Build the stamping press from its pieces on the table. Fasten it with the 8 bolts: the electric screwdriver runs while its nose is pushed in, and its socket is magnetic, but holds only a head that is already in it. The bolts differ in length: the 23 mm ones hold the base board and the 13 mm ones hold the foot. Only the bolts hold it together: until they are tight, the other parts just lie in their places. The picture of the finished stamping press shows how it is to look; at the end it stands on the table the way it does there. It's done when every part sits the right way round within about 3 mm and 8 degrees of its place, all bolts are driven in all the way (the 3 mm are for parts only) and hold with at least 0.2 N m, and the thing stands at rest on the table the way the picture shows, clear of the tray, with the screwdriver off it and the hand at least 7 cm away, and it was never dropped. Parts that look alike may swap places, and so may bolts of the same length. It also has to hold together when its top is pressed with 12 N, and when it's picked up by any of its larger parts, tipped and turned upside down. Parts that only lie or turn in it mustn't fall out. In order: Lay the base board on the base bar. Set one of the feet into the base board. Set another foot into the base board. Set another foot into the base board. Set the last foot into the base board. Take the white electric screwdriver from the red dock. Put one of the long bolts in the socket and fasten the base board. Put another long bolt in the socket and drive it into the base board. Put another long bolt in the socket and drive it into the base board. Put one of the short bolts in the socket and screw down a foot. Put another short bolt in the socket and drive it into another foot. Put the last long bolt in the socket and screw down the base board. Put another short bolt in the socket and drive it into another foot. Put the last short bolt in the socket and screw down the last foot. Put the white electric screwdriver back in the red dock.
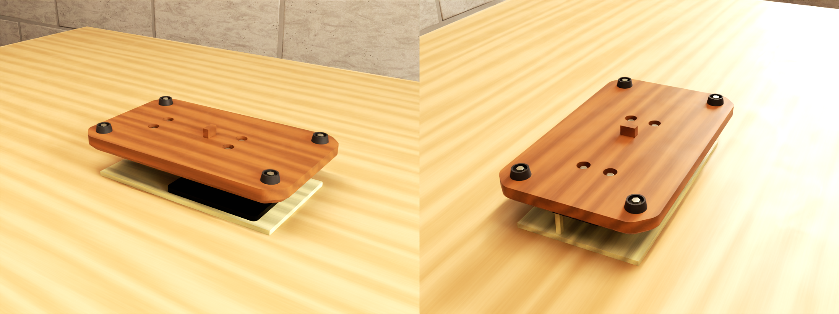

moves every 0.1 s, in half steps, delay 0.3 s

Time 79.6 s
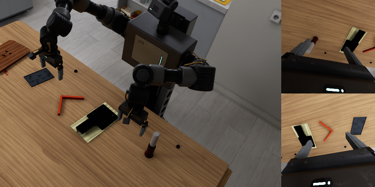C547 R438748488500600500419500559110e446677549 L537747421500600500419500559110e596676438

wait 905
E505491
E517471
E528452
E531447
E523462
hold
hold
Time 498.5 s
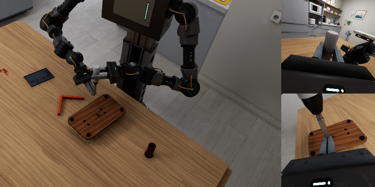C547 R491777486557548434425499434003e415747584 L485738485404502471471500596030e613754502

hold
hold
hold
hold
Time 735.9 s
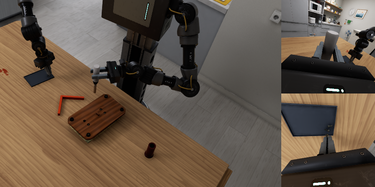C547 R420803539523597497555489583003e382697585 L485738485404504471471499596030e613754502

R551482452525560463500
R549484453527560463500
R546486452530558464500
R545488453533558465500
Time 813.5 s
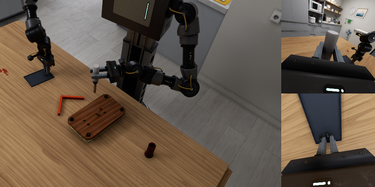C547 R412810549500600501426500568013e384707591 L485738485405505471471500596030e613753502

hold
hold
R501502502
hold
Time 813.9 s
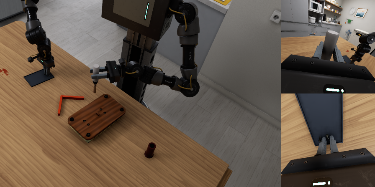C547 R412813549500600501426499568013e385709591 L485738485405505471471500596030e613753502

R501494502
R499484503
R504472495496496498500
R515464487494488494500
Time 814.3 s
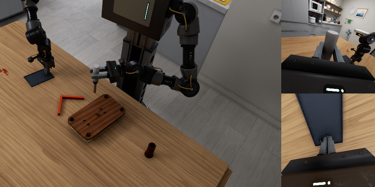C547 R412813549500600500426500568003e385709591 L485738485405505471471500596030e613753502

R536462470490476490500
R554466450484462484500
R569470435477454481500e499496487
R573474430472452479500
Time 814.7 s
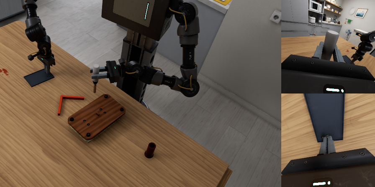C547 R414808547502600498423503564003e384706592 L485738485405505471471500596030e613753502

R576476428467452480500
R580476426463454480500
R582478427459458482500
R581476425458462483500e509520492
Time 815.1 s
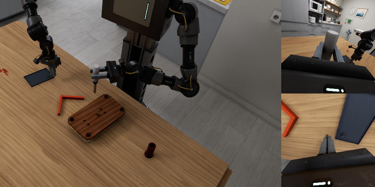C547 R427802535517597485409522535003e384706590 L485738485405505471471500596030e613754502

R579476424454464485500
R578474423449468488500
R577476425446472490500
R579474424442476492500e523546496
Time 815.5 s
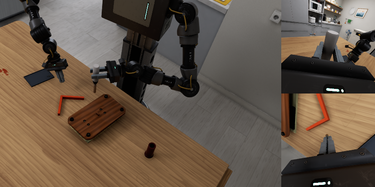C547 R443797520535588468407538500003e385709588 L485738485405505471471500596030e613754502

R581472425440480496500
R581470425436484498500
R580468426434490501500
R576466428433494504500
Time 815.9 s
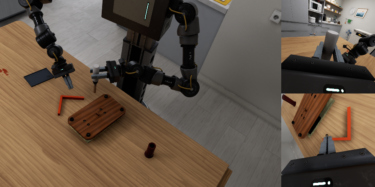C547 R459792505549569447413537468003e389716587 L485738485405505471471500596030e613753502

R570464437439498506500e555570484
R559466447447502505500
R547470461459504505500
R536476474471504503500
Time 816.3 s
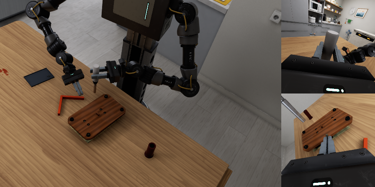C547 R475786490553542426416517449003e397730585 L485738485405505471471500596030e613753502

R524480489482502501500
R515482498
R508488502
R503494501
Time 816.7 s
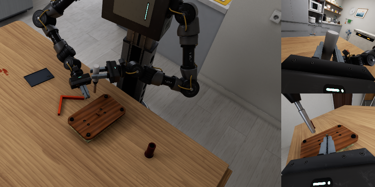C547 R483780483551523417415502448003e406739582 L485738485405505471471500596030e613754502

hold
hold
hold
hold
hold
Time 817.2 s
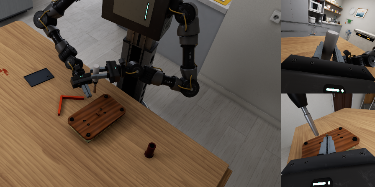C547 R485778483551522417415501448003e408741582 L485738485405505471471500596030e613754502

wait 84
R503498501
R511498507
R522496515500498500500
R527496519
R525494515500498500500
R519496512500498500500
R513496506500496500500
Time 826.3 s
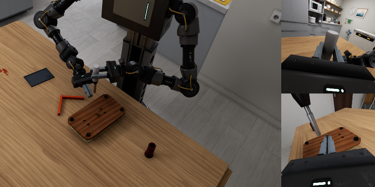C547 R487778484551522417415501447003e408741582 L485738485405505471471500596030e613754502

hold
R503496501
R500496500
R499494498
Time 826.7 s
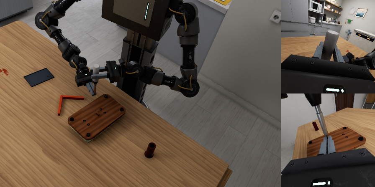C547 R491777487553522418416500446003e409742583 L485738485405505471471500596030e613754502

hold
R499496498500502500500
R499498498498508501500e506506499
R502498499498512501500
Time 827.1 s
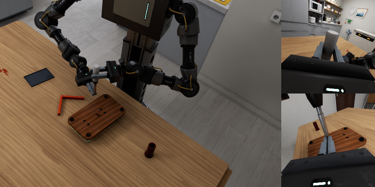C547 R491777486553522418416501445003e409742582 L485738485405505471471500596030e613754502

R503500501500514500500
R501500502500516500500
R498500501500516500500
R497502502500514500500
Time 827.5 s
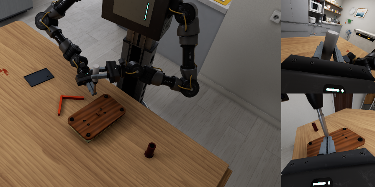C547 R491776486550521416414500449003e409743582 L485738485405505471471500596030e613754502

R497500499500504500500
R499500498500494500500
R499498498500490500500
R500500500502490499500
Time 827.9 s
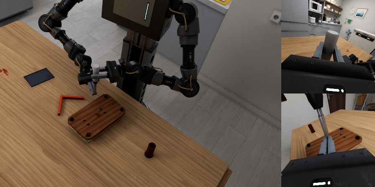C547 R491776486541521411409500458003e413747585 L485738485404505471471500596030e613754502

R501498502500488500500
R501498502500486500500
hold
R500500500
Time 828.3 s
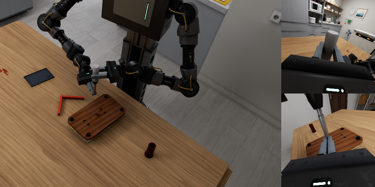C547 R491776486545521413411500454003e411745584 L485738485405505471471500596030e613754502

hold
hold
hold
hold
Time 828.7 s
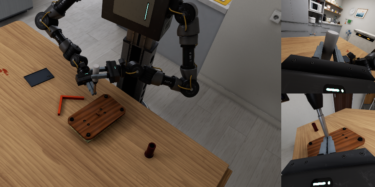C547 R491776486550521416414500448003e409742583 L485738485405505471471500596030e613754502

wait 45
R500500500500500500515
R500500500500500500513
hold
hold
R499500503
R494506513
R484512528499500503500
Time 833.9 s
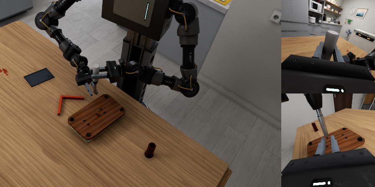C547 R491776486550521416414500448016e409742583 L485738485405505471471500596030e613754502

R468520544503496512500
R452526553504494523500 L498500501
R441530553506490534500e451452531 L492504493
R441530546506488538500 L483510482
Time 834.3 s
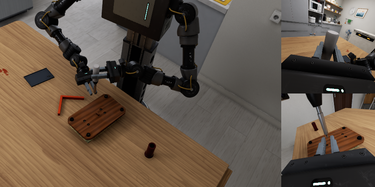C547 R489777488550522416414500449016e408742585 L485738485405505471471500596030e613754502

R448524535506488534500 L470518464
R464518526506492527500 L458528448500502500500
R480508514504496514500 L445532433
R491502505501498506500 L440536424500504500500
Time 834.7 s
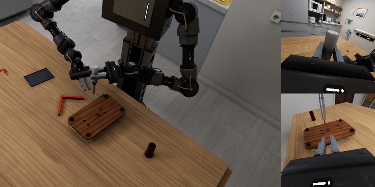C547 R479782499549534420419485443016e400734591 L483739484405505471471500596030e611754501

L435538420500504500500
L439538422500504500500e439478462
L446536434499504498500
L458534451499504498500
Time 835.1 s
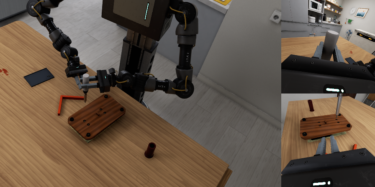C547 R474785502548542423424476440016e396730593 L473745471404504472472500596030e602752496

L477532472
L490530487500502500500
L499524498
L500516500
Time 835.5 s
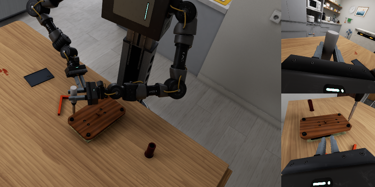C547 R473785502548543423424476440016e396730593 L462753458403504475475500597030e591748490

L500508500
hold
hold
hold
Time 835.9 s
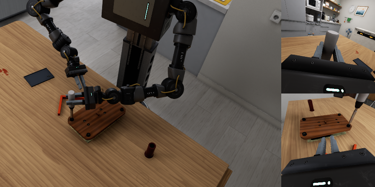C547 R474785502548542423424476440016e396730593 L461758456403504476476500597030e589749490

hold
hold
hold
hold
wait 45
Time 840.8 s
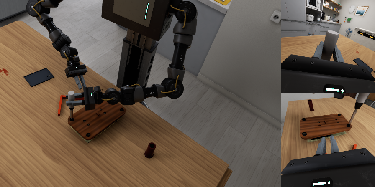C547 R474785502548542423424476440016e396730593 L460758456403505476476500597030e588749491

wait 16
L501502502
L503504501
L503506501
L502504499
L500504500
